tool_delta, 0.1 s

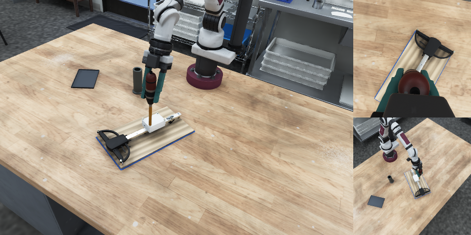R -44 499 666, -16 93 -32, -90 0 44, 32. Camera 1448, 5 66 75, 100 -8 0

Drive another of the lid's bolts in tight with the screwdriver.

R500501500499500505490
